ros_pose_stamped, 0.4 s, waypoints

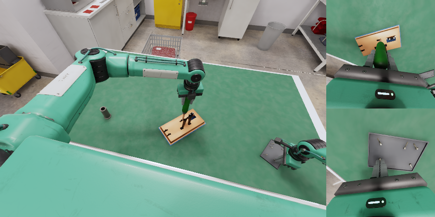R 448 -543 15, 0 -1 -100, 96 -28 0, 2. L 572 -5 218, 3 1 -100, 35 -94 1, 33. Base. Camera 126 14 773, 56 14 -82, 23 -97 0
right_pose: {position: {x: 0.4485, y: -0.5430, z: 0.0151}, orientation: {x: 0.800, y: 0.600, z: -0.001, w: 0.004}}
right_gripper: {position: 0.0017}
left_pose: {position: {x: 0.5716, y: -0.0046, z: 0.2180}, orientation: {x: -0.984, y: -0.176, z: -0.016, w: 0.000}}
left_gripper: {position: 0.0332}
base: {forward: 0.0000, left: 0.0000, turn_left: 0.000}

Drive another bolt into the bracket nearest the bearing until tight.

right_pose: {position: {x: 0.4483, y: -0.5431, z: 0.0146}, orientation: {x: 0.800, y: 0.600, z: -0.001, w: 0.004}}
right_gripper: {position: 0.0000}
left_pose: {position: {x: 0.5707, y: -0.0062, z: 0.2175}, orientation: {x: -0.984, y: -0.176, z: -0.016, w: 0.001}}
left_gripper: {position: 0.0235}
